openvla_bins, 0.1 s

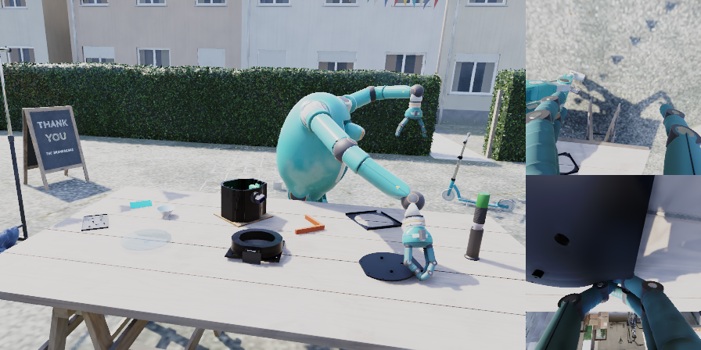R 480 305 1103, -2 94 -34, 100 3 2, 0, tips 0 -3 143, 12 0 144, -12 1 145. L 832 -230 2051, -3 97 26, 100 4 -7, 126, tips 0 75 145, 12 -74 147, -12 -74 147. Base. Camera 587, 3 -97 -26

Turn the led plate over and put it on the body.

134 126 134 128 128 128 1 128 128 128 128 127 128 128 127 128 128 128 128 128 128 128 255 128 128 128 128 128 128 128 128 128 128 128 128
